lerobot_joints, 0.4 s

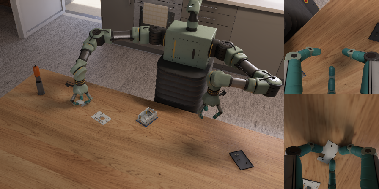R joints 85 70 -105 80 -112 82 12, 461 -532 -1, 1 0 -100, -91 41 -1, 42, tips 0 -32 133, 22 15 132, -22 15 131. L joints 87 52 -81 126 -128 119 117, 397 231 139, 0 0 -100, 11 99 0, 62, tips 0 39 141, 34 -19 141, -34 -19 141. Torso joints 288. Base. Camera 1614 310 1158, -74 -28 -61, -39 92 4
{"right_j1.pos": 85.1, "right_j2.pos": 69.9, "right_j3.pos": -105.4, "right_j4.pos": 80.5, "right_j5.pos": -111.9, "right_j6.pos": 82.2, "right_j7.pos": 11.6, "right_grip.pos": 29, "right_thumb_x.pos": 0.0, "right_thumb_y.pos": -32.4, "right_thumb_z.pos": 132.6, "right_index_x.pos": 22.4, "right_index_y.pos": 15.2, "right_index_z.pos": 131.6, "right_middle_x.pos": -22.3, "right_middle_y.pos": 15.0, "right_middle_z.pos": 131.4, "left_j1.pos": 86.7, "left_j2.pos": 52.4, "left_j3.pos": -80.6, "left_j4.pos": 126.0, "left_j5.pos": -128.1, "left_j6.pos": 119.0, "left_j7.pos": 116.8, "left_grip.pos": 44, "left_thumb_x.pos": 0.0, "left_thumb_y.pos": 39.1, "left_thumb_z.pos": 141.0, "left_index_x.pos": 33.8, "left_index_y.pos": -19.4, "left_index_z.pos": 140.6, "left_middle_x.pos": -33.9, "left_middle_y.pos": -19.3, "left_middle_z.pos": 140.9, "t1.pos": 288.4, "forward.pos": 0.0, "left.pos": 0.0, "turn_left.pos": 0.0}

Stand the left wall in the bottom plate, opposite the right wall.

{"right_j1.pos": 86.8, "right_j2.pos": 70.4, "right_j3.pos": -105.5, "right_j4.pos": 81.1, "right_j5.pos": -112.5, "right_j6.pos": 84.7, "right_j7.pos": 10.8, "right_grip.pos": 19, "right_thumb_x.pos": 0.0, "right_thumb_y.pos": -24.5, "right_thumb_z.pos": 130.8, "right_index_x.pos": 20.4, "right_index_y.pos": 10.2, "right_index_z.pos": 130.6, "right_middle_x.pos": -20.3, "right_middle_y.pos": 10.0, "right_middle_z.pos": 130.4, "left_j1.pos": 86.7, "left_j2.pos": 52.5, "left_j3.pos": -80.6, "left_j4.pos": 126.0, "left_j5.pos": -128.1, "left_j6.pos": 119.1, "left_j7.pos": 116.8, "left_grip.pos": 44, "left_thumb_x.pos": 0.0, "left_thumb_y.pos": 39.5, "left_thumb_z.pos": 141.0, "left_index_x.pos": 34.0, "left_index_y.pos": -19.3, "left_index_z.pos": 140.7, "left_middle_x.pos": -34.3, "left_middle_y.pos": -19.5, "left_middle_z.pos": 141.1, "t1.pos": 288.4, "forward.pos": -0.1, "left.pos": -0.1, "turn_left.pos": 0.0}
